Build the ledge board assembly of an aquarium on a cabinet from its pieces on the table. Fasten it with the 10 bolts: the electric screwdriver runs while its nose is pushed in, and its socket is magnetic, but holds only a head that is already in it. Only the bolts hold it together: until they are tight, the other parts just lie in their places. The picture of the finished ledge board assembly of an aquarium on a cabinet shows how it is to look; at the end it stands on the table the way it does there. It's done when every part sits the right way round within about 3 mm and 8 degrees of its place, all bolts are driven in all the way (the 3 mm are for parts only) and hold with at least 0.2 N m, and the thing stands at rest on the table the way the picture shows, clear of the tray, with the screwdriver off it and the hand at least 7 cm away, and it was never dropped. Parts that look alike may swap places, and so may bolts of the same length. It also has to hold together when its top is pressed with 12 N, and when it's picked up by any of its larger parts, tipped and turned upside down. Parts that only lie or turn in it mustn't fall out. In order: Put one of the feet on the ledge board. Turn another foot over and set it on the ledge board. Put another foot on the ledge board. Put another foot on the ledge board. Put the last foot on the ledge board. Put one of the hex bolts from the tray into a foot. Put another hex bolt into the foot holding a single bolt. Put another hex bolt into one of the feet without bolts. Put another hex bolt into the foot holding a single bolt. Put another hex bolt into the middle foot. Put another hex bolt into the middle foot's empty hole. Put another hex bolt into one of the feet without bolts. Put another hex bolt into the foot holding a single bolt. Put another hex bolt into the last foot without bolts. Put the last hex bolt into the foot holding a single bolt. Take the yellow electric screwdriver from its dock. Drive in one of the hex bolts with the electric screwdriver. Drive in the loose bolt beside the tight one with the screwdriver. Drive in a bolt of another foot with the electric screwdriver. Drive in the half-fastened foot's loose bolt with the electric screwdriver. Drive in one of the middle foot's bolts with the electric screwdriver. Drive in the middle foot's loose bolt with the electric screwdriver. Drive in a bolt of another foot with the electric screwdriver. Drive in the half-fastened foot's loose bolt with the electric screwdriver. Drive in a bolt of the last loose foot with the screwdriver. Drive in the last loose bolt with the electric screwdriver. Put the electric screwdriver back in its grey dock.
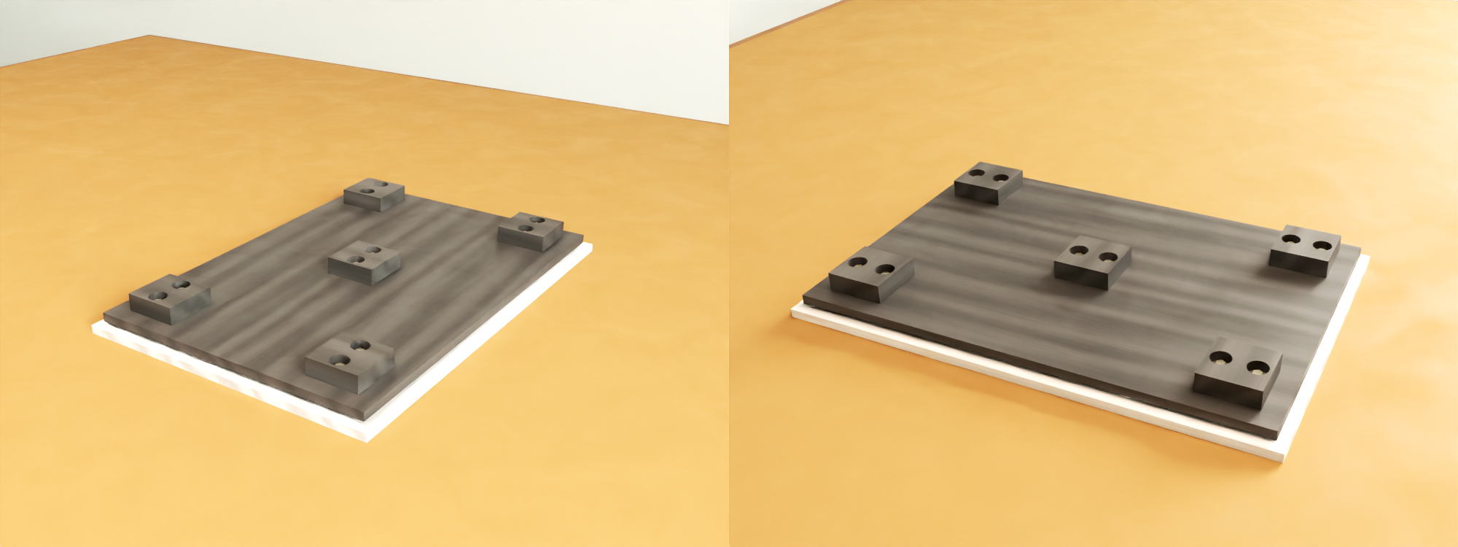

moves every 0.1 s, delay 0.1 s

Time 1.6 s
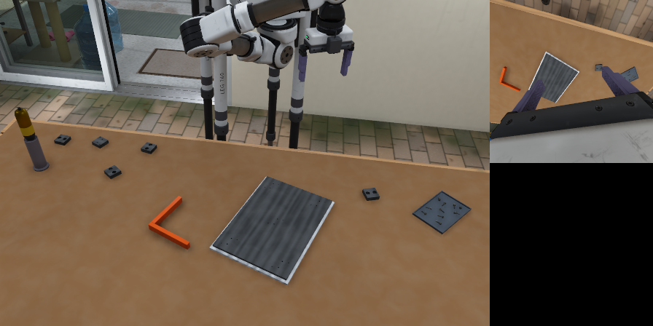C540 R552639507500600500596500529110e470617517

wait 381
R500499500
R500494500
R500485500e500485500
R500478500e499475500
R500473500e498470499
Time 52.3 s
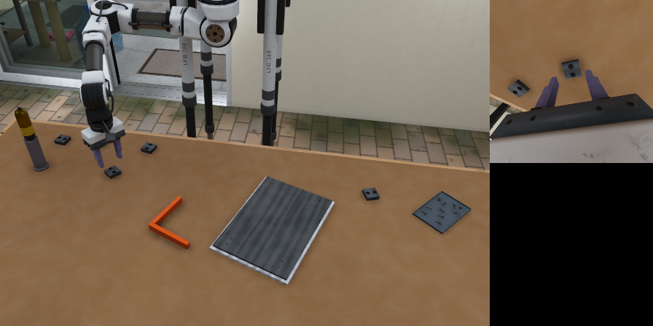C540 R398714501500600500428500430052e388635589

R500509500
hold
hold
R500499500
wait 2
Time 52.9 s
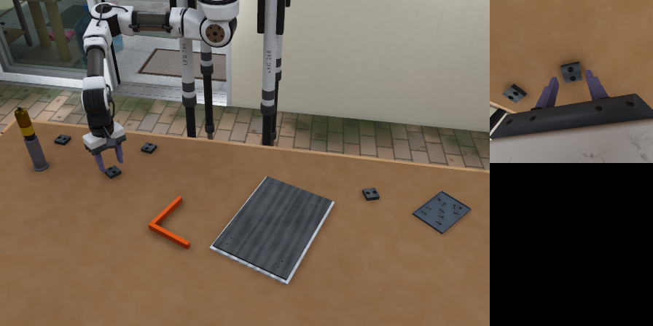C540 R398716502500600500428500430052e388636589

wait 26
R500501500
R500504500
R499507500
R499512500
R500515500
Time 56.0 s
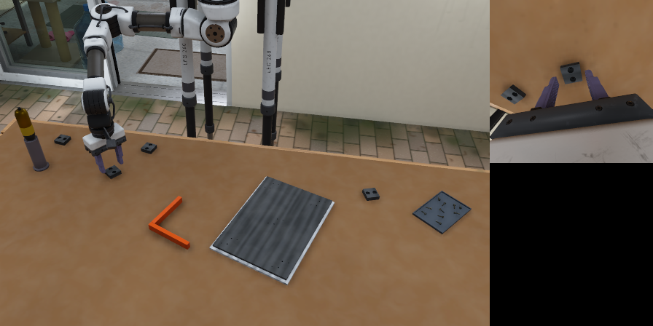C540 R398718502500600500428500430052e388637589

R501513500
R500508500
R500504500
hold
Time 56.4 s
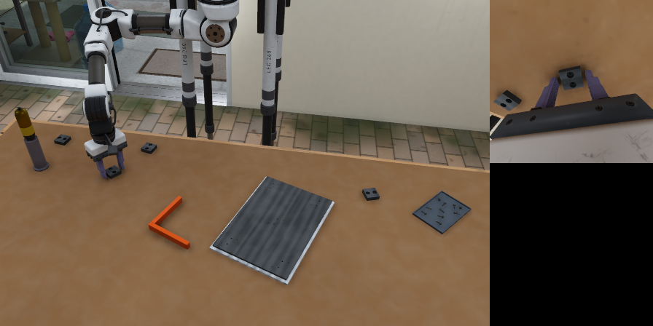C540 R398723502501600500429500430052e388639588

hold
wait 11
R500500500500501501460
R500500500500501501460
R500500500500500500460
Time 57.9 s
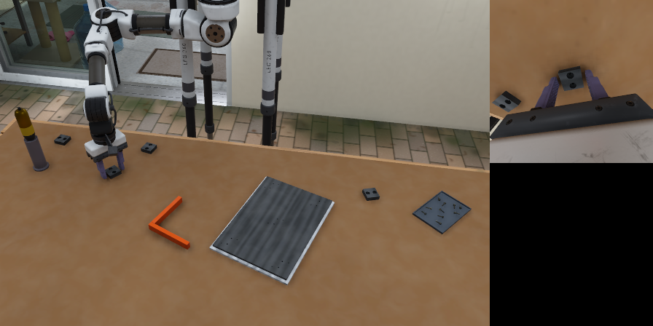C540 R398723502500600500428499431052e388639588

hold
R500500500500500500460
hold
R500498500
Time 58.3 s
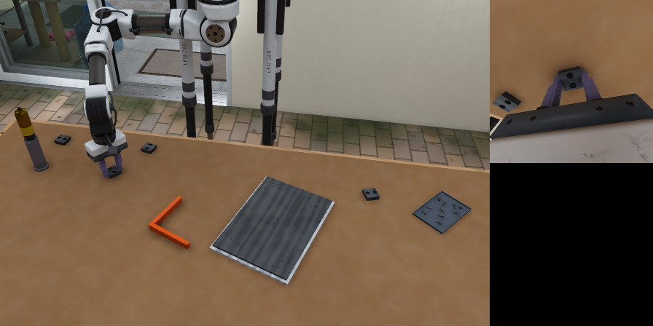C540 R398723502500600500428500431037e388639588

R500493500
R503488498500501500500
R512483491500503500500
R523482483500506500500
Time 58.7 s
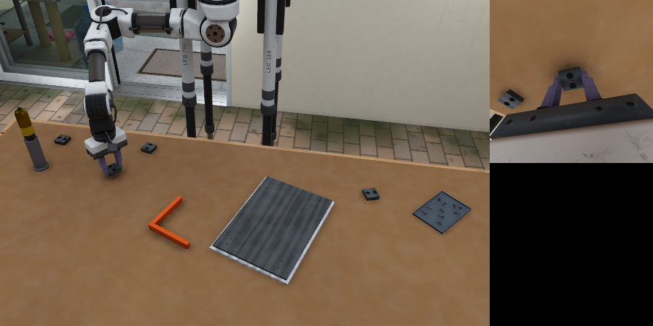C540 R399720501500600500427499431037e388638588

R534485476501510500500e500498472
R541488471500512500500
R545491469500513500500
R546492468500513499500
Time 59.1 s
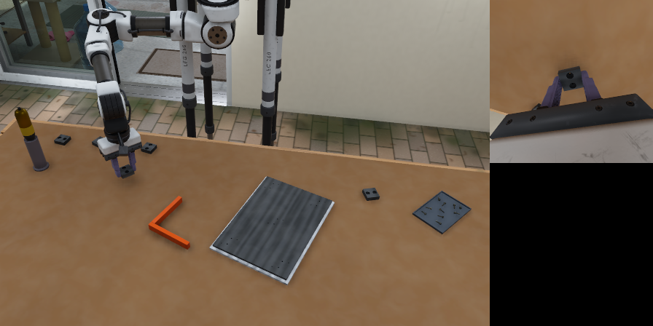C540 R414713490499600500418499443037e388636577

R546494468500513499500
R545495467500514500500
R545496467500514500500
R545497468500513500500e516505455
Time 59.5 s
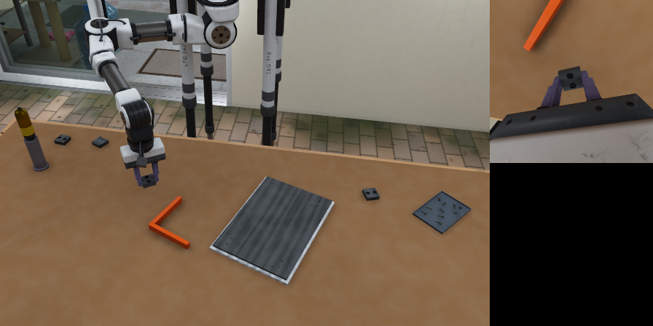C540 R434711477500600501408500461037e392636558

R546497468499513500500
R545497468499513500500
R545498468500513500500
R545498467500513500500
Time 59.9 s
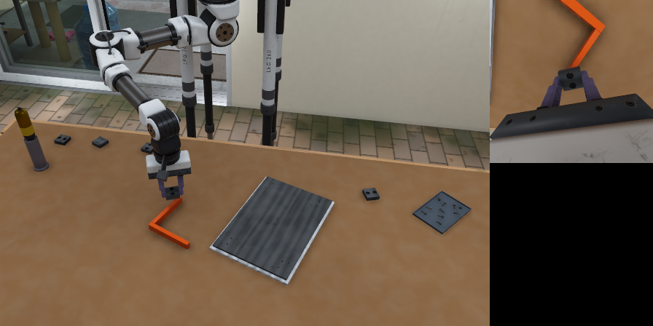C540 R453710464500600501402500479037e400638539

R545498467499513500500
R545498468499513500500
R545499468500513500500
R545500468500514500500
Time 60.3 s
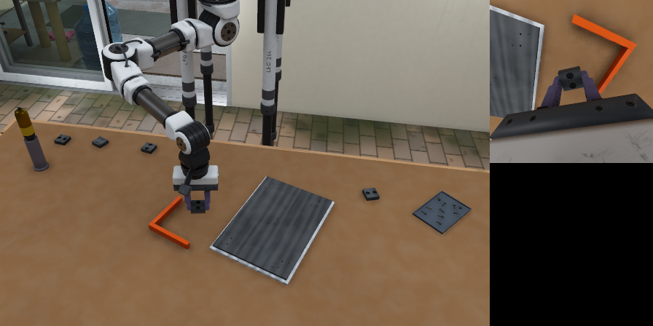C540 R473709450500600501400500499037e414638521

R545500468499514500500
R545500467499513500500
R545501467499513500500
R545502467499513500500
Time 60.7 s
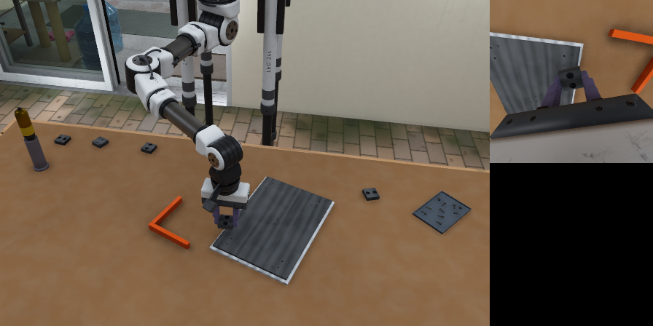C540 R492709436500600501402500519037e433639507

R545503468499513500500
R544504469499513500500
R543506469499513500500
R539508471499511500500
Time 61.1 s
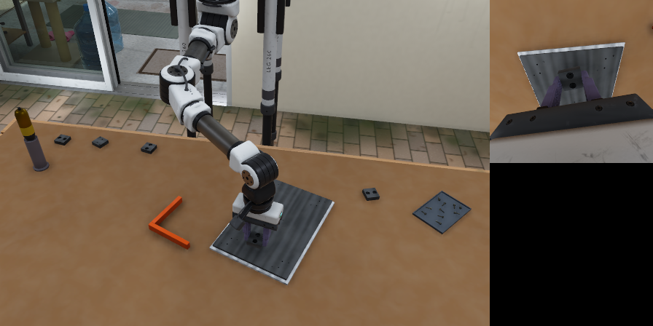C540 R511711423500600501407499537037e456641497

R531511477499509500500
R522512483499506500500
R511513490499503500500
R503511496
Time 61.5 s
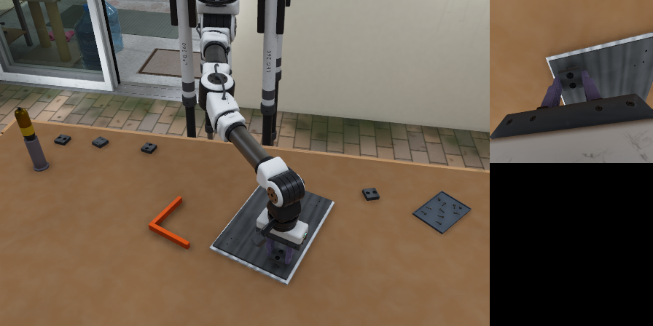C540 R524715415500600501412500548037e482645495

hold
hold
hold
R500501500
hold
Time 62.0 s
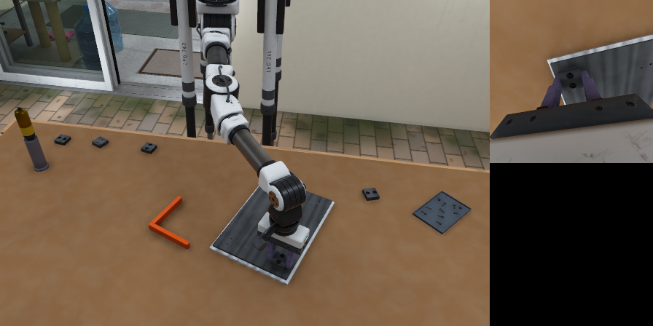C540 R524717414500600500412500548037e485647495

hold
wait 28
R500501500500501500500
R500503500500501501500
R501505500
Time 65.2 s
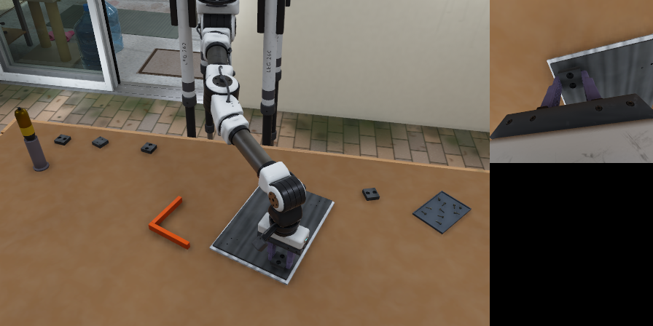C540 R524718414500600500413500549037e485647495

R501504500
hold
R500501500
hold
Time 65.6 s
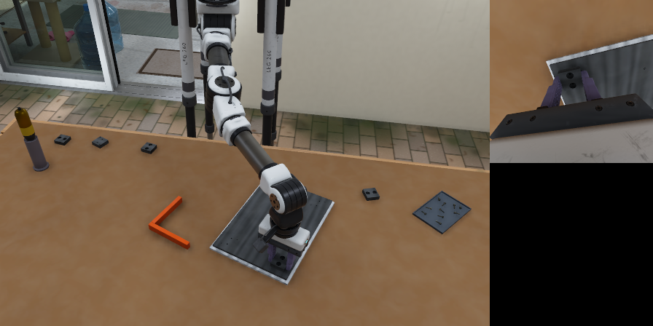C540 R524719414499600500413499549037e486648495

R501502500
hold
R500501500
R500502500
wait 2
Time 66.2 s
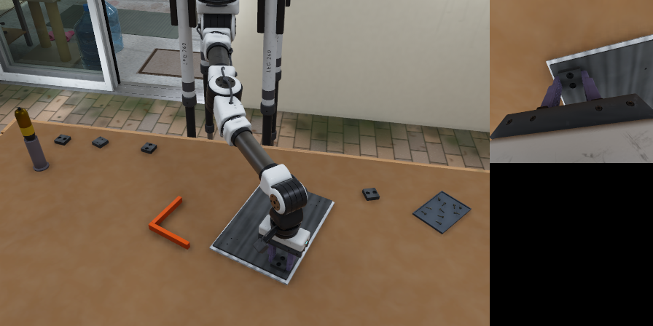C540 R524720414499600500413499549037e487648495

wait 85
R500502500500500500515
hold
hold
hold
hold
hold
R500497500
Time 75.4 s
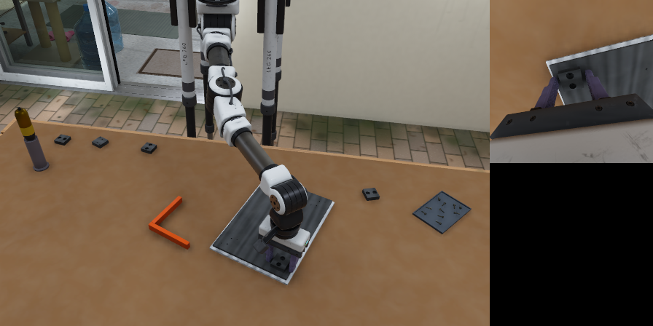C540 R524720414499600500413499549052e487648495

R500491500
R496485504500499500500
R487483512501496501500
R474484521502493503500
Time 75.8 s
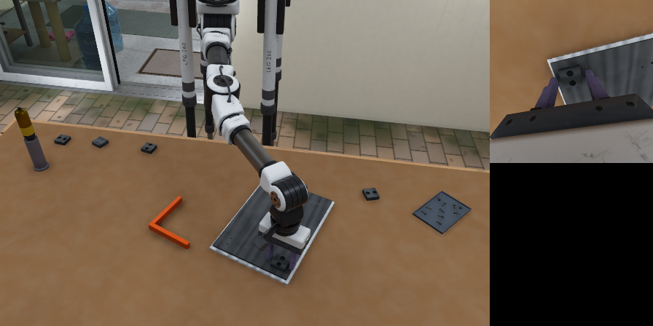C540 R524717415499600500413499549052e484646495

R465487529503490503500
R460492535504488503500
R458495536504488504500
R458497537504488504500e449496515
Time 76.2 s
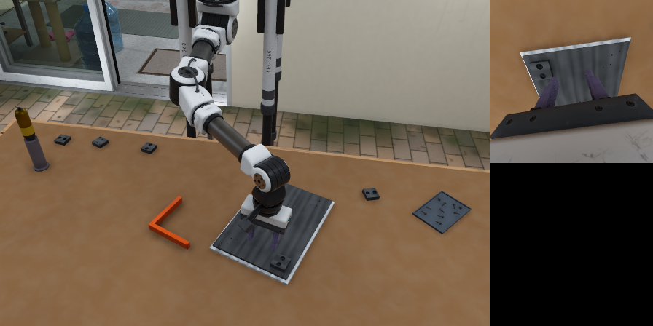C540 R510711426495600503407494536052e460641496

R458497537505488503500
R457498537505488503500
R457498537505488503500
R458499537506488503500
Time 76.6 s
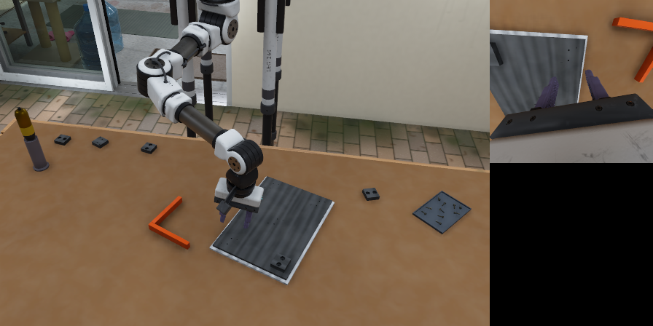C540 R492710441488599506403487519052e439639503

R459499537506488503500
R459499536506487503500
R458499536506487503500
R458500537506488503500
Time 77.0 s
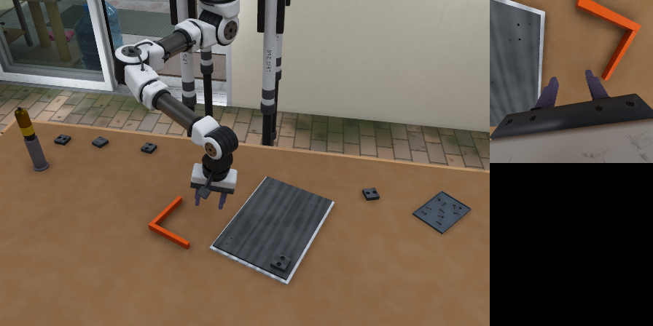C540 R475709456483598511402482500052e423635513

R458500537506488503500
R458499536506488502500
R458499535506489502500
R458500536506489502500
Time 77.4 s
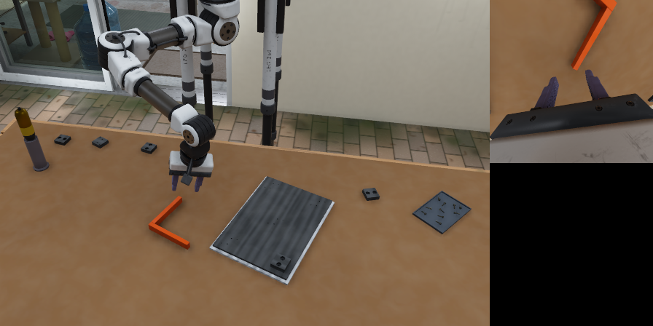C540 R457709472476596514404479481052e409631526

R459500536507488502500e478493535
R459500536507488502500
R459500537507489502500
R458500537507489502500
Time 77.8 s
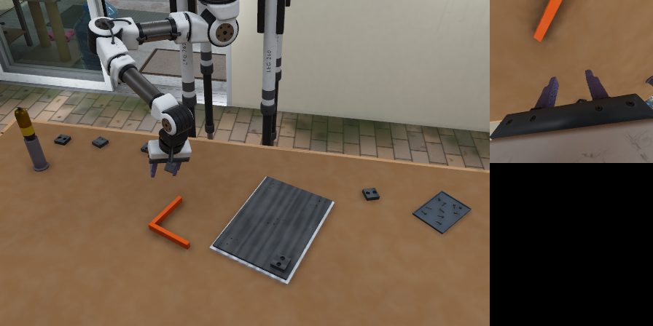C540 R439709487471594518409479463052e399628542

R459501536507489502500
R459503536507489502500
R460503536507489501500
R460502537507489501500
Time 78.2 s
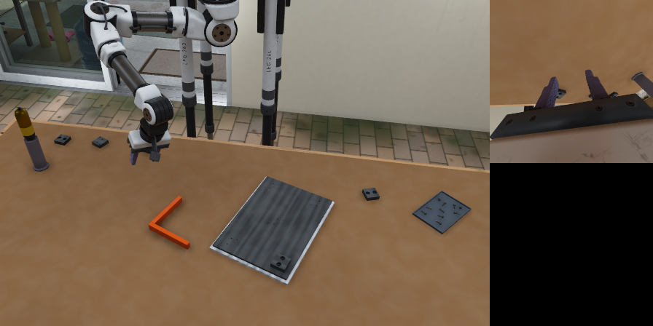C540 R421710502465591522418481447052e393622558

R460502536508490501500
R459503536508490501500e497491536
R459504536508489501500
R460505536508489501500
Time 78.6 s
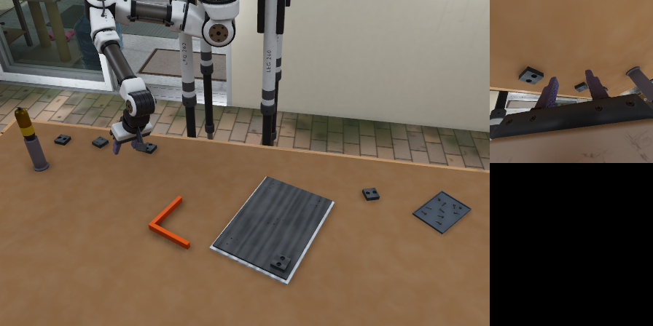C540 R404711518460588526427487433052e391617574

R460505536508490501500
R461506535507491501500
R463508533507491501500e500503531
R471512526506493500500e498516528
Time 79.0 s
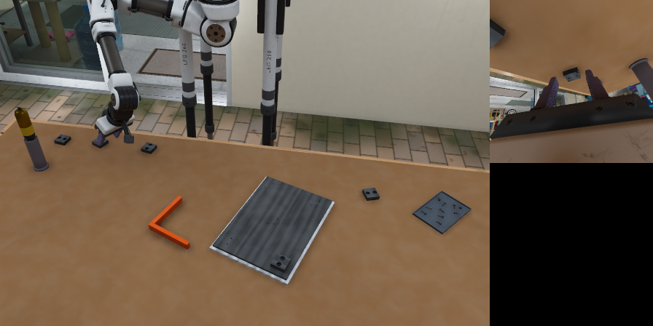C540 R387713533455584529439495421052e391613587

R482518516504496500500
R492519507
R498514501
R500508499500499500500
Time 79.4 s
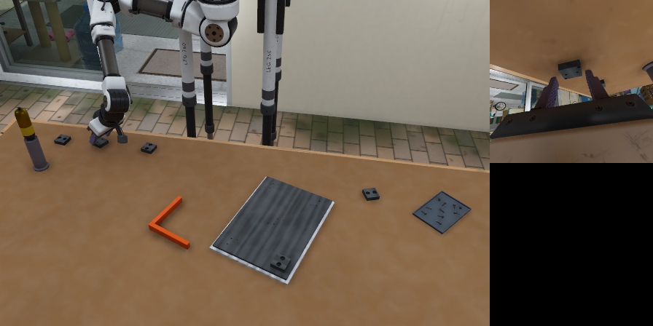C540 R378720540452582531444500417052e390619594

R500503500
hold
hold
hold
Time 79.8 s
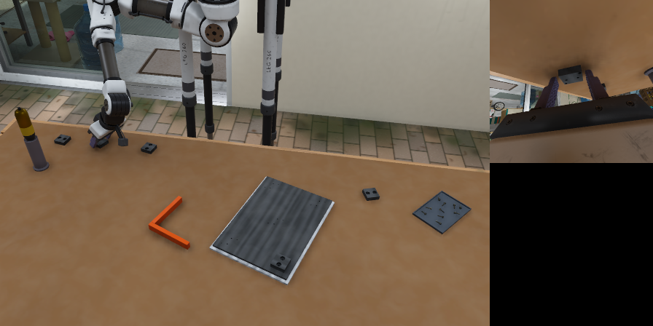C540 R378722540452582531445500416052e390620594

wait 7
R500500500500500500460
R500500500500500500460
R500500500500500500460
hold
hold
R500500500500500500460
R500500500500500500490
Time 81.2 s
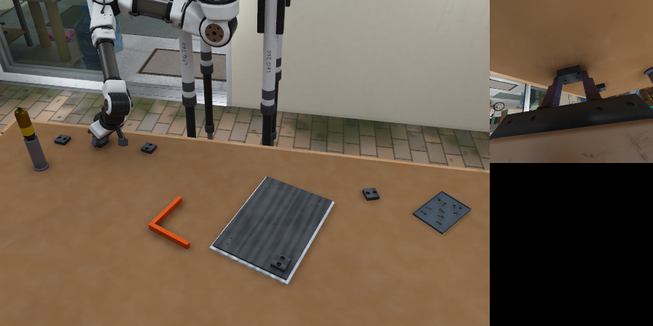C540 R378722540452582531445499416037e390620594

R500500500500500500490
R500498500500500500490
R500493500
R503488497499500498500
R509483489498499491500
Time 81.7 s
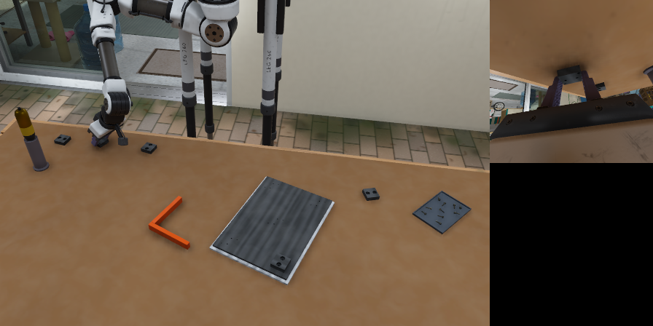C540 R378721540452582531445499416037e390619594

R516481479497498484500e502494507
R524485470495496477500
R529491464493495472500
R531494462491495470500
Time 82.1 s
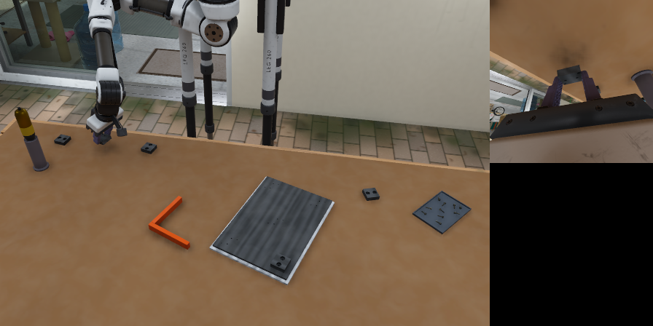C540 R384714532470592526449507415037e391617596

R532496461490495470500
R532498462489494471500
R532499462489494471500
R531500462488495471500
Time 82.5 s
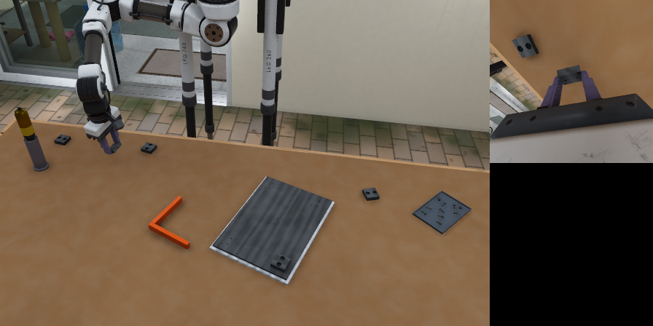C540 R398711516510599512461515409037e389627596

R532500461487495471500
R533502461487495472500
R532503462486495472500
R531505464486496474500
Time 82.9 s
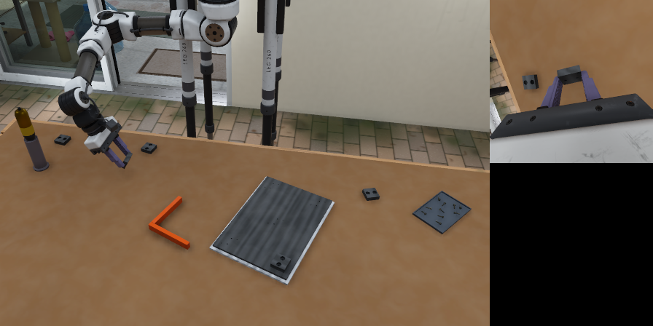C540 R412711500550587498475513404037e388645590

R528508468487497476500
R523512474490498481500
R516515482492499487500
R508514490496500493500
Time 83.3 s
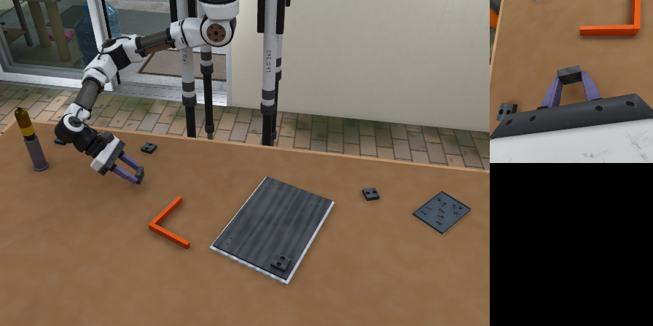C540 R424714487577563489483503402037e392665582

R503510497
R501505500500500500500
hold
hold
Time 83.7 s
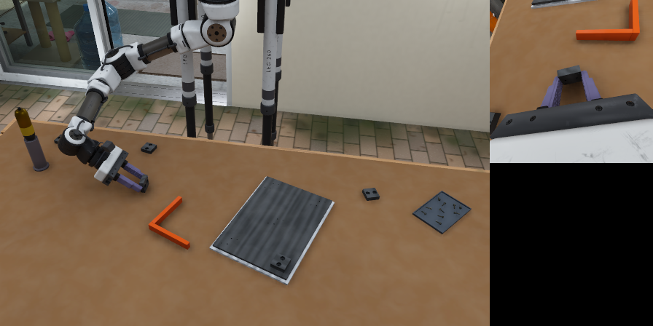C540 R426719484581557486483501401037e394670580

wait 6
R500501500
R500502500499500500500
R500503500
R500503500
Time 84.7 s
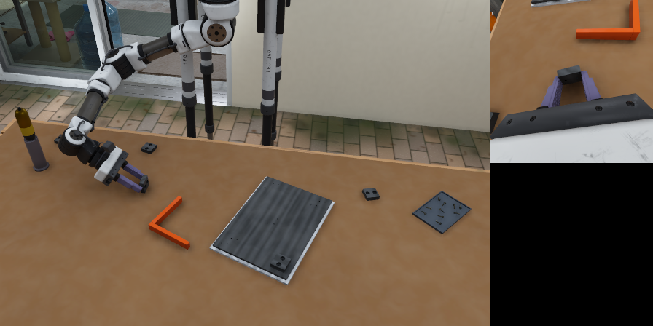C540 R426719484581557486483500401037e394670580

R500503500500500500515
hold
hold
hold
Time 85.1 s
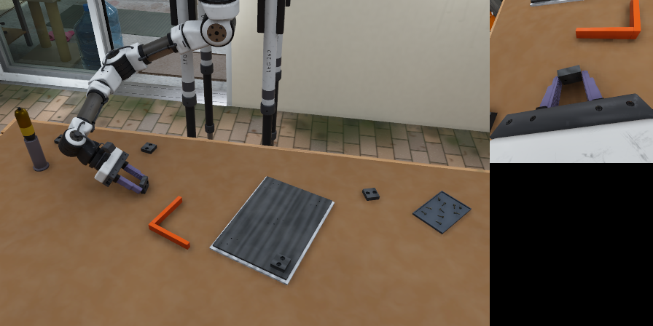C540 R426720484581557486483500401047e394671580

hold
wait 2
R500499500501500503500
R500499500501500507500
R500499500502500513500
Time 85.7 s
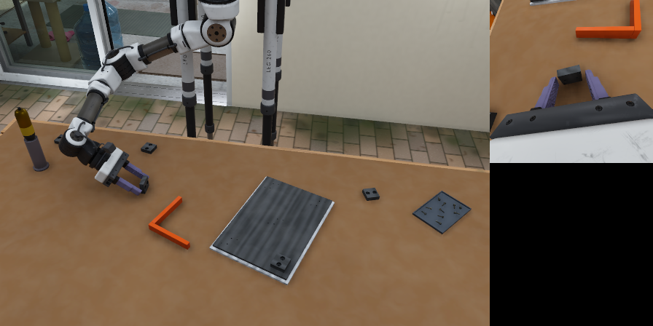C540 R426720484580558486483500401052e394670580

R501500500503500518500
R501500500504500523500
R501500500505500526500
R501500500505500528500
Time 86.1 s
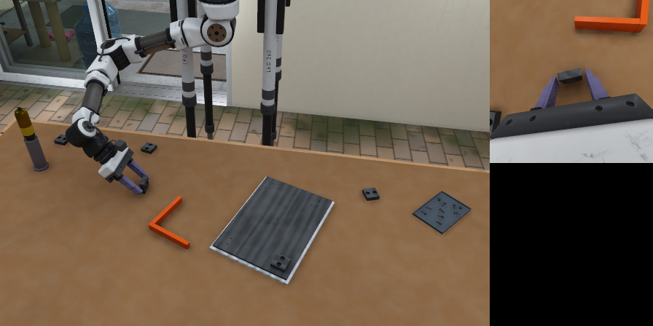C540 R426720484563577489483499401052e391660580

R501500500505500528500
R501501500505500528500
R500501500505500528500e503462469
R501500499505500528500
